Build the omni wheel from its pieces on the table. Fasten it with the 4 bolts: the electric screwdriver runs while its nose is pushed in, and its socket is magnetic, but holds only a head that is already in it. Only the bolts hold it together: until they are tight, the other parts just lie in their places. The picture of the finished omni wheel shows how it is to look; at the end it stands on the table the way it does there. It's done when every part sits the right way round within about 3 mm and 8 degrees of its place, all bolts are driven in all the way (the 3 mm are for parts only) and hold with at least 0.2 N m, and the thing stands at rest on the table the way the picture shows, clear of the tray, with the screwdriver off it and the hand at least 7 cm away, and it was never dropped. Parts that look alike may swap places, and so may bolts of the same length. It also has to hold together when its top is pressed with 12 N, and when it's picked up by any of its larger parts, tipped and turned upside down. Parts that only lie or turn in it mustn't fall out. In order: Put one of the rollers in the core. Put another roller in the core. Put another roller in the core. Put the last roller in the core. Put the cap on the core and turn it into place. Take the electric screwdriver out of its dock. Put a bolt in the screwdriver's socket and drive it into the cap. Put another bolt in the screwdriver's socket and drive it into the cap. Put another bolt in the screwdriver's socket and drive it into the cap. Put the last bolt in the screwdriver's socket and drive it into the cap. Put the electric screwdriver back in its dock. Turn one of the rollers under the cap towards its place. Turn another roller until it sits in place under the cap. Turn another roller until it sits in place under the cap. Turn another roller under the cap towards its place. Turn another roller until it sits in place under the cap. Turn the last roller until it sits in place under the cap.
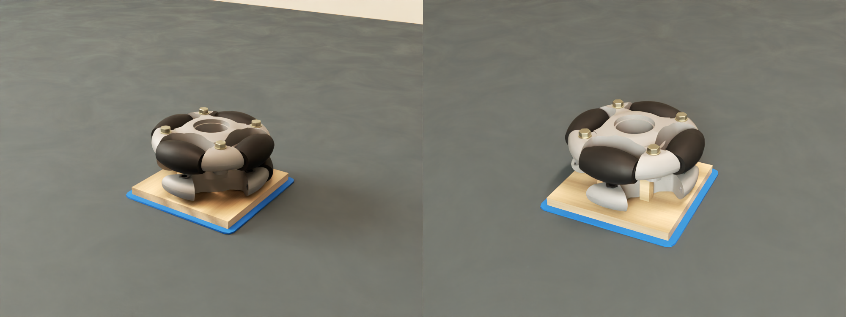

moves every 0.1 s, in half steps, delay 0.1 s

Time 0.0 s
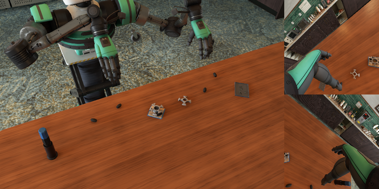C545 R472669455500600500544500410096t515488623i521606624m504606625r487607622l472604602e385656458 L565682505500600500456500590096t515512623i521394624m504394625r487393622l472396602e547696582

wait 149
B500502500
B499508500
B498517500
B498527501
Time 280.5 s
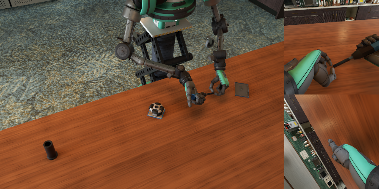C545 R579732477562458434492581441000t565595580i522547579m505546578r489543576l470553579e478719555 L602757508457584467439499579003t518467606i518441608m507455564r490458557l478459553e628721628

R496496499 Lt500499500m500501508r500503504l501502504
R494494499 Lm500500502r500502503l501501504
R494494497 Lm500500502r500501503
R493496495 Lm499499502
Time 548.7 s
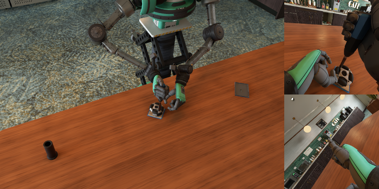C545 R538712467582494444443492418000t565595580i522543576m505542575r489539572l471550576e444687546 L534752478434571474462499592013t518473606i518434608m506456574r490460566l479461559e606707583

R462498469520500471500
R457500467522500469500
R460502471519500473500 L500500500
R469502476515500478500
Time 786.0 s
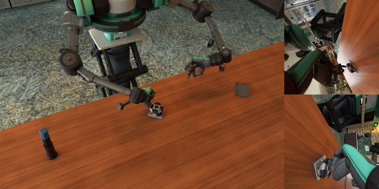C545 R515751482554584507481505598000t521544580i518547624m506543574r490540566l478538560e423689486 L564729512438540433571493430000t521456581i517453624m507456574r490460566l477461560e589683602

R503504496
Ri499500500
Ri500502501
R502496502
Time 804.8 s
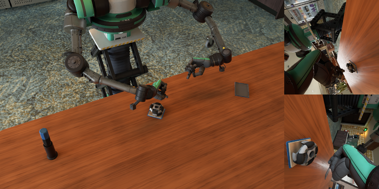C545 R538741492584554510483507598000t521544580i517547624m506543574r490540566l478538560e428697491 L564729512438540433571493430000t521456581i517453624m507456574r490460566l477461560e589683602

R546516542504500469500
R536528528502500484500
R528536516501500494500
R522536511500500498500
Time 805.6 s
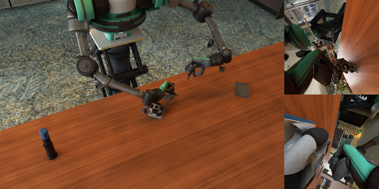C545 R549751500591540511484508598000t521544580i517547624m506543574r490540566l478538560e437704498 L564729512438540433571493430000t521456581i517453624m507456574r490460566l477461560e589683602

hold
hold
hold
hold
R500500500
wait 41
R498496500
R490480497
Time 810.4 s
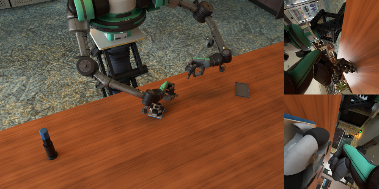C545 R549751500591541511484508598000t521544580i517547624m506543574r490540566l478538560e437704498 L564729512438540433571493430000t521456581i517453624m507456574r490460566l477461560e589683602

R479464491500500502500
R459454479499500508500
R440456470498500516500
R427472463496500531500
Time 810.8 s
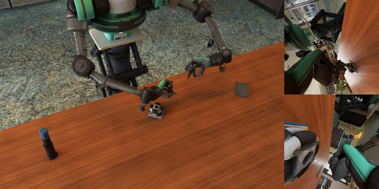C545 R543744497589544511484508598000t521544580i517547624m506543574r490540566l478538560e428700493 L564729512438540433571493430000t521456581i517453624m507456574r490460566l477461560e589683602

R420492460496500543500
R418504458496500547500
R418510460496498549500
R425512465496498547500
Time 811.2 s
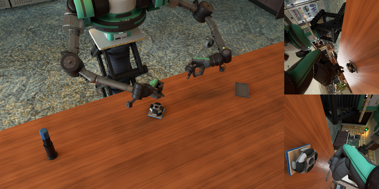C545 R525743488572569509482506598000t521544580i517547624m506543574r490540566l478538560e421691487 L564729512438540433571493430000t521456581i517453624m507456574r490460566l477461560e589683602

R437516468495500539500
R461524479497500525500
R483528490
R498520498
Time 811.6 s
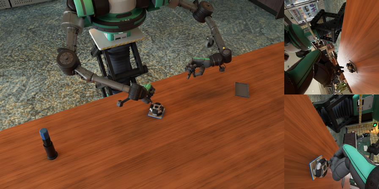C545 R513748483554584507481504598000t521544580i517547624m506543574r490540566l478538560e421688485 L564729512438540433571493430000t521456581i517453624m507456574r490460566l477461560e589683602

hold
R502504500
R500506500
R502510500
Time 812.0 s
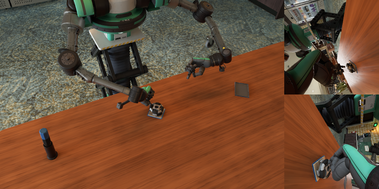C545 R513750483554584507481504598000t521544580i517547624m506543574r490540566l478538560e421689486 L564729512438540433571493430000t521456581i517453624m507456574r490460566l477461560e589683602

R502510500
R502506500
hold
hold
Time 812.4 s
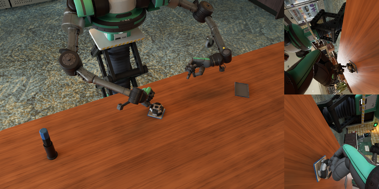C545 R514751482554584507481504598000t521544580i517547624m506543574r490540566l478538560e422689486 L564729512438540433571493430000t521456581i517453624m507456574r490460566l477461560e589683602

Ri500502501
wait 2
R502502500
R504502499
hold
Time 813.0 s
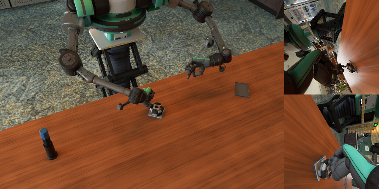C545 R514751482554584507481504598000t521544580i518548624m506543574r490540566l478538560e422689486 L564729512438540433571493430000t521456581i517453624m507456574r490460566l477461560e589683602

R504502499
R506502499i499501500
R506502499
R506502499
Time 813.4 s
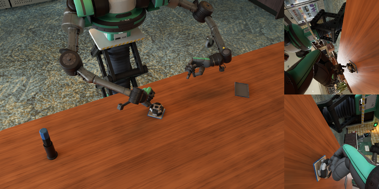C545 R514751482554584507481504598000t521544580i517547624m506543574r490540566l478538560e423689486 L564729512438540433571493430000t521456581i517453624m507456574r490460566l477461560e589683602

R504502499i499503501
Ri499504501
hold
R500500500
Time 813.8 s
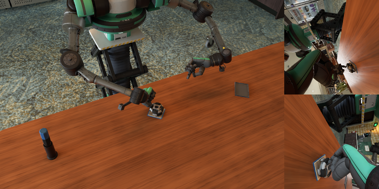C545 R515751482554584507481504598000t521544580i517548624m506543574r490540566l478538560e423689486 L564729512438540433571493430000t521456581i517453624m507456574r490460566l477461560e589683602

R500496500i499506502
R502492502
R502490500i500498500
R502488500i500499500
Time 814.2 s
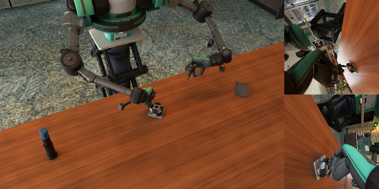C545 R515750482554584507481504598000t521544580i516553626m506543574r490540566l478538560e423689486 L564729512438540433571493430000t521456581i517453624m507456574r490460566l477461560e589683602

R502488498i501495499
R505490489
R508494481
R512498472
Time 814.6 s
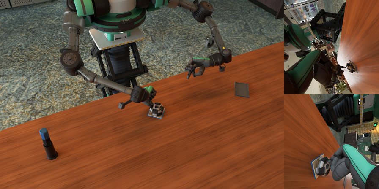C545 R516748481554584507481504598000t521544580i517549625m506543574r490540566l478538560e425688485 L564729512438540433571493430000t521456581i517453624m507456574r490460566l477461560e589683602

R514502468
R514502468
R511502474
R506502487
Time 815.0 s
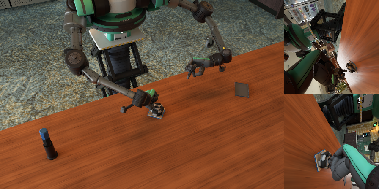C545 R519748474554584507481504598000t521544580i517548625m506543574r490540566l478538560e431687485 L564729512438540433571493430000t521456581i517453624m507456574r490460566l477461560e589683602

R501504496
R500506500
R500508500
R500510500
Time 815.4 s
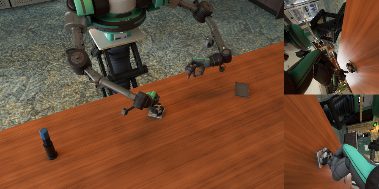C545 R519750473554584507481504598000t521544580i517548625m506543574r490540566l478538560e432687486 L564729512438540433571493430000t521456581i517453624m507456574r490460566l477461560e589683602

R500510500
R500506500
hold
hold
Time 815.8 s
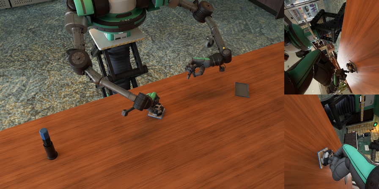C545 R519751473554584507481504598000t521544580i517548625m506543574r490540566l478538560e433688486 L564729512438540433571493430000t521456581i517453624m507456574r490460566l477461560e589683602

Ri500499500
hold
hold
R498502498
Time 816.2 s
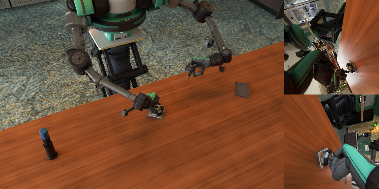C545 R519751473554584507481504598000t521544580i517547624m506543574r490540566l478538560e433688486 L564729512438540433571493430000t521456581i517453624m507456574r490460566l477461560e589683602

hold
Ri499502501
R500500498
Ri499503501
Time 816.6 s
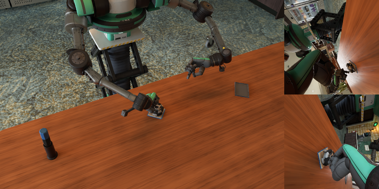C545 R519751473554584507481504598000t521544580i518546624m506543574r490540566l478538560e433688486 L564729512438540433571493430000t521456581i517453624m507456574r490460566l477461560e589683602

hold
R500496500
R500494500i499503501
R500492500
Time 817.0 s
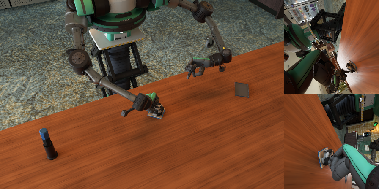C545 R519751473554584507481504598000t521544580i517548625m506543574r490540566l478538560e433687486 L564729512438540433571493430000t521456581i517453624m507456574r490460566l477461560e589683602

R500490500i500499500
R500488500
R500484500
R503474504
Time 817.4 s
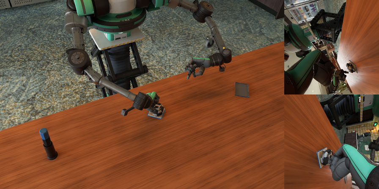C545 R519748473554584507481504598000t521544580i517548624m506543574r490540566l478538560e432687485 L564729512438540433571493430000t521456581i517453624m507456574r490460566l477461560e589683602

R509466511499500494500
R528470533501500478500
R547482552505500463500
R561494565508500455500
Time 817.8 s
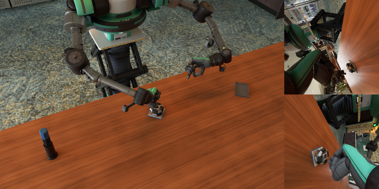C545 R524743477563578507481506598000t521544580i517548624m506543574r490540566l478538560e428688486 L564729512438540433571493430000t521456581i517453624m507456574r490460566l477461560e589683602

R565500566506500453500
R563502566506500453500
R558502559506500457500
R549512548504500465500
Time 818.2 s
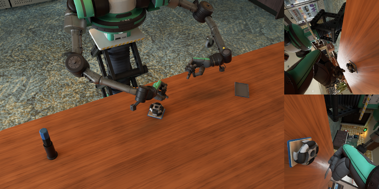C545 R538742491584553511483507598000t521544580i517548624m506543574r490540566l478538560e428698492 L564729512438540433571493430000t521456581i517453624m507456574r490460566l477461560e589683602

R539524537501500478500
R532530526
R527534519
R522534513
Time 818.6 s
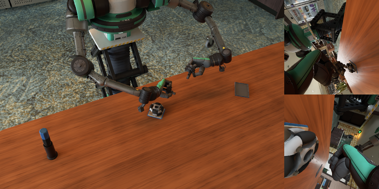C545 R546746498591541511484508598000t521544580i517548624m506543574r490540566l478538560e434703497 L564729512438540433571493430000t521456581i517453624m507456574r490460566l477461560e589683602

R515528510
R507516505
hold
hold
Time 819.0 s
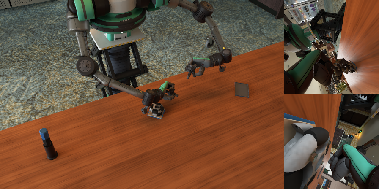C545 R549751500591541511484508598000t521544580i517548624m506543574r490540566l478538560e437704498 L564729512438540433571493430000t521456581i517453624m507456574r490460566l477461560e589683602

hold
hold
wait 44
R496490499
R487474494
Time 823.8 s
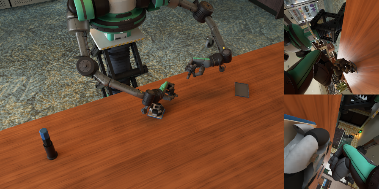C545 R549751500590541511484508598000t521544580i517548624m506543574r490540566l478538560e436704498 L564729512438540433571493430000t521456581i517453624m507456574r490460566l477461560e589683602

R470460486500500502500
R450450476499500508500
R435458468499500520500
R427478463497500537500
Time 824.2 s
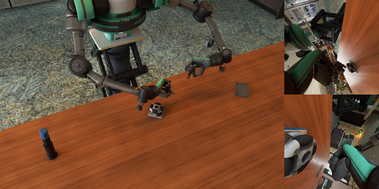C545 R539742495587548511484507598000t521544580i517548624m506543574r490540566l478538560e427700493 L564729512438540433571493430000t521456581i517453624m507456574r490460566l477461560e589683602

R420498460496500547500
R416504459494500549500
R420508460494498547500
R431510465496498545500
